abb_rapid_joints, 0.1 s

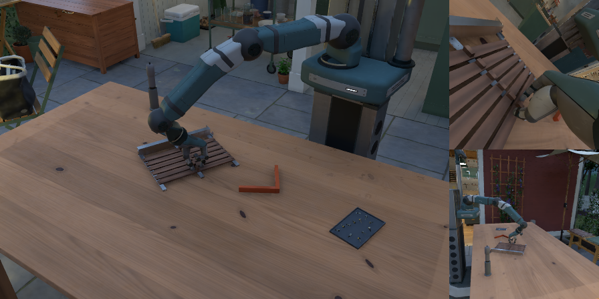R joints 28 83 47 87 168, 519 -251 28, 4 11 -99, -95 32 0, 10, tips 15 29 125, 15 64 125, 6 43 74. Torso joints 711. Base. Camera 1348 597 880, -63 -55 -55, -65 76 -1
MoveAbsJ [27.8,83.0,47.4,87.0,168.3], vmax, fine, tool0;
g_MoveTo 10.1;
Set_thumb [14.7,28.6,124.6];
Set_index [15.3,64.2,125.4];
Set_middle [6.5,43.3,73.5];
Set_torso [710.5];
Set_base [0.0,0.0,0.0];

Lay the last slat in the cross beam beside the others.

MoveAbsJ [27.7,83.0,47.4,87.0,168.4], vmax, fine, tool0;
g_MoveTo 1.1;
Set_thumb [15.0,35.0,124.2];
Set_index [15.4,59.2,125.1];
Set_middle [6.4,43.0,73.5];
